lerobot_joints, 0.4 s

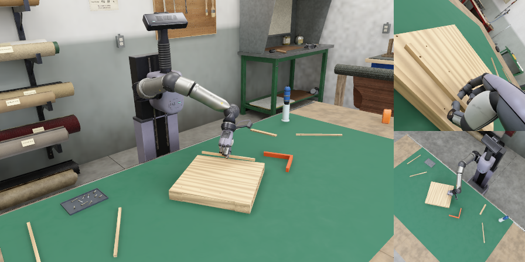R joints 112 2 38 65 -80 -73 116, 613 -76 57, 0 0 -100, 48 -88 0, 0, tips 15 32 90, 16 48 91, 5 38 53, -8 36 47. Torso joints 663. Base. Camera 1485 -899 654, -74 56 -37, 62 78 -4
{"j1.pos": 112.0, "j2.pos": 1.6, "j3.pos": 38.4, "j4.pos": 64.8, "j5.pos": -80.4, "j6.pos": -72.9, "j7.pos": 116.4, "grip.pos": 0, "thumb_x.pos": 15.4, "thumb_y.pos": 31.6, "thumb_z.pos": 90.2, "index_x.pos": 15.8, "index_y.pos": 47.8, "index_z.pos": 90.8, "middle_x.pos": 5.4, "middle_y.pos": 37.9, "middle_z.pos": 52.8, "ring_x.pos": -8.3, "ring_y.pos": 36.3, "ring_z.pos": 46.8, "t1.pos": 662.7, "forward.pos": 0.0, "left.pos": 0.0, "turn_left.pos": 0.0}

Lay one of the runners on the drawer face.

{"j1.pos": 111.1, "j2.pos": 1.2, "j3.pos": 37.9, "j4.pos": 64.5, "j5.pos": -80.6, "j6.pos": -72.2, "j7.pos": 117.0, "grip.pos": 0, "thumb_x.pos": 16.2, "thumb_y.pos": 35.4, "thumb_z.pos": 88.7, "index_x.pos": 16.5, "index_y.pos": 43.8, "index_z.pos": 88.8, "middle_x.pos": 5.4, "middle_y.pos": 37.9, "middle_z.pos": 52.8, "ring_x.pos": -8.3, "ring_y.pos": 35.6, "ring_z.pos": 47.4, "t1.pos": 662.7, "forward.pos": -0.1, "left.pos": -0.1, "turn_left.pos": 0.0}
